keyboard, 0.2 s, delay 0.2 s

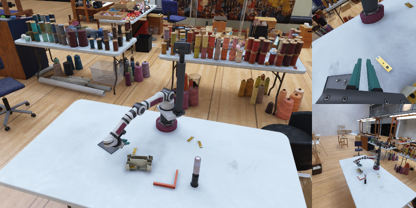R -204 1109 1209, 33 64 69, 66 37 -66, 15. Camera 1174, 0 55 84, 100 0 0

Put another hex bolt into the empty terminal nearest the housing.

> a12 r3 w2 i2 q14 j1
